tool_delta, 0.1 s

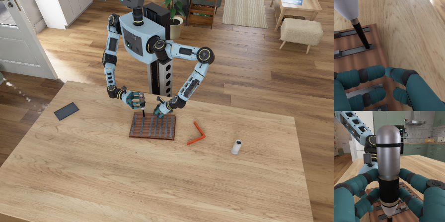R -164 999 896, 90 -2 -44, -44 0 -90, 26, tips 19 -21 130, 19 20 131, -19 21 131, -19 -21 131. L -80 1110 916, -66 70 26, 37 0 93, 0, tips 1 -1 132, 19 -13 105, -19 -13 106, -19 13 106. Base. Camera 1166, 0 77 64, 100 1 0

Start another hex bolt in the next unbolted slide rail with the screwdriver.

R497500500500500500485t500521492i501467482m501468485r501533483 L500500500i500500500m500500500r500500500 B500500500
